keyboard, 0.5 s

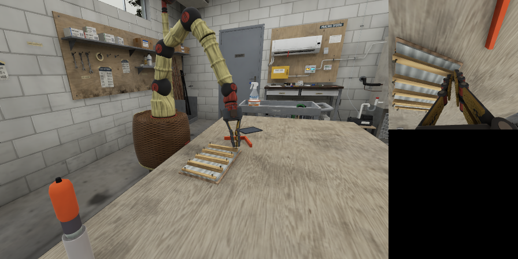R 196 330 812, 7 92 -40, 100 -7 0, 6. Base. Camera 1141, -1 29 96, 100 3 0

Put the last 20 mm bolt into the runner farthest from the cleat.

> f1 z15
